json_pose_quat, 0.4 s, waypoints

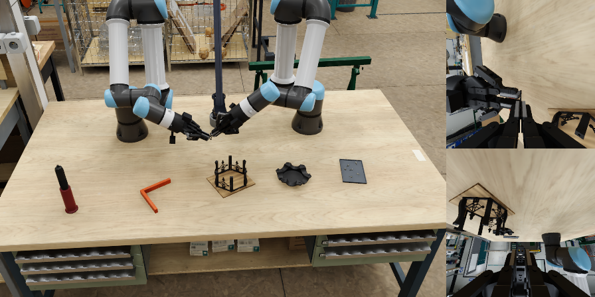R 317 -84 158, 0 84 -54, -100 -1 -1, 13. L 316 -27 173, 0 -76 -65, -1 65 -76, 2. Camera 1720 -78 1168, -79 4 -61, 6 100 -1
{"right": {"position": [0.317, -0.084, 0.158], "rotation": [0.341, -0.624, 0.615, 0.340], "gripper": 0.013}, "left": {"position": [0.316, -0.027, 0.173], "rotation": [0.001, 0.002, -0.908, 0.419], "gripper": 0.002}}

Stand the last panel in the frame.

{"right": {"gripper": 0.028}, "left": {"position": [0.316, -0.027, 0.174], "rotation": [0.001, 0.002, -0.907, 0.421], "gripper": 0.000}}
